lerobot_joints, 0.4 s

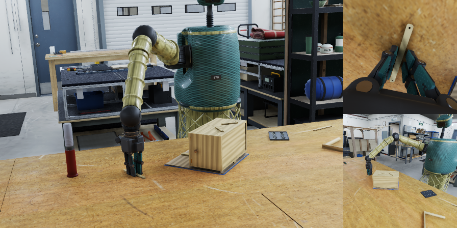R joints 112 20 1 63 -11 -48 -48, 910 -483 20, 0 0 -100, -60 80 0, 21. Torso joints 611. Base. Camera 2546 -441 626, -97 7 -22, 8 100 -5
{"j1.pos": 111.6, "j2.pos": 20.1, "j3.pos": 0.6, "j4.pos": 62.7, "j5.pos": -10.5, "j6.pos": -48.3, "j7.pos": -48.3, "grip.pos": 18, "t1.pos": 610.7, "forward.pos": 0.0, "left.pos": 0.0, "turn_left.pos": 0.0}

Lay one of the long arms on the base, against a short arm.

{"j1.pos": 111.6, "j2.pos": 20.2, "j3.pos": 0.6, "j4.pos": 62.8, "j5.pos": -10.5, "j6.pos": -48.2, "j7.pos": -48.4, "grip.pos": 0, "t1.pos": 610.7, "forward.pos": 0.0, "left.pos": 0.0, "turn_left.pos": 0.0}
